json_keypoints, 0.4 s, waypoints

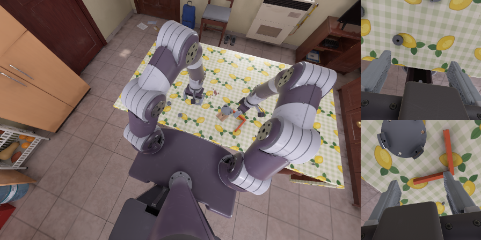R 452 -227 164, 1 1 -100, 86 -51 1, 72. L 405 84 206, 0 0 -100, 0 -100 0, 94. Base. Camera -4 19 878, 35 13 -93, 35 -94 0
{"right": {"points": [451.0, -227.2, 283.9, 412.7, -203.2, 163.6, 491.7, -250.0, 164.2]}, "left": {"points": [404.6, 84.5, 326.3, 405.1, 27.3, 206.5, 404.9, 141.3, 206.2]}, "base": [0.0, 0.0, 0.000]}

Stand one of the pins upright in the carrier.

{"right": {"points": [434.1, -284.2, 262.9, 416.1, -249.3, 142.7, 454.3, -319.6, 143.2]}, "left": {"points": [404.8, 84.5, 326.3, 405.3, 27.3, 206.4, 405.0, 141.3, 206.2]}}
